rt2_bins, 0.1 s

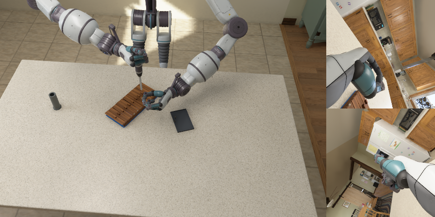R 688 97 482, -8 99 9, 100 8 -1, 0, tips 85 117 98, 32 44 79, 7 43 72. L 702 30 183, 14 -98 13, -99 -13 9, 0, tips 24 -49 133, 28 -65 135, 9 -54 86. Base. Camera 1721 210 1376, -63 -4 -77, -8 100 1

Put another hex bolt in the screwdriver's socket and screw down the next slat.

0 130 126 120 130 126 116 255 128 128 128 128 128 128 128 128 128 128 128 128 128 128 128 255 128 128 128 128 128 128 128 128 128 128 128 128
